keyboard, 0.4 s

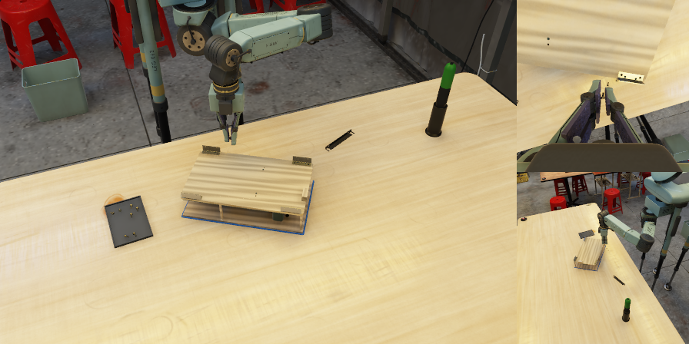R -98 838 1045, 0 100 -1, -100 0 5, 6. Base. Camera 1713, -2 68 73, 100 3 0

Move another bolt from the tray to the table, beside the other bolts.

> d9 f59 w10 e1 x1
